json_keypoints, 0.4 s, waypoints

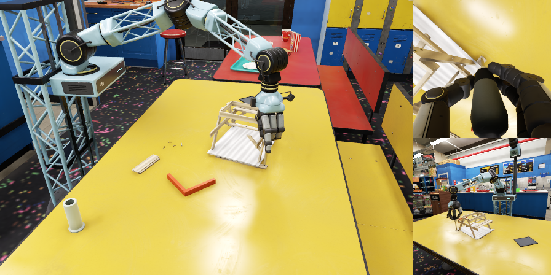R 893 -267 151, 0 -2 -100, 38 -92 2, 25, tips 0 -22 175, 30 18 177, 0 26 178, -30 95 176. Base. Camera 825 -1326 729, -12 86 -49, 99 14 -1
{"arm": {"points": [893.1, -264.0, 270.7, 884.8, -246.2, 150.2, 901.8, -287.4, 151.2], "thumb": [0.0, -21.5, 175.2], "index": [30.3, 18.4, 177.3], "middle": [0.0, 26.4, 177.9], "ring": [-30.3, 94.6, 176.2]}, "base": [0.0, 0.0, 0.000]}

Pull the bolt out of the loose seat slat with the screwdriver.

{"arm": {"points": [892.9, -262.8, 273.1, 890.4, -250.5, 152.8, 896.0, -279.8, 153.4], "thumb": [0.0, 1.6, 165.8], "index": [30.3, -1.6, 168.4], "middle": [0.0, 5.3, 170.1]}, "base": [0.0, 0.1, 0.000]}
